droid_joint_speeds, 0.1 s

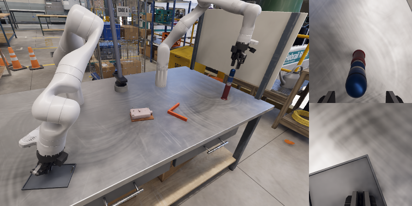R joints 11 60 37 78 -12 62 -115, 545 -497 30, -29 -29 -91, -71 71 -1, 7. L joints -60 36 -43 74 24 79 138, 472 635 264, 0 0 -100, 87 -50 0, 63. Camera 1053 -381 554, -71 47 -52, 52 85 6

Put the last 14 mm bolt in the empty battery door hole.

[0.00, 0.00, 0.00, 0.00, 0.00, 0.00, 0.00, 0.82, 0.00, 0.00, 0.00, 0.00, 0.00, 0.00, 0.00, 0.27]
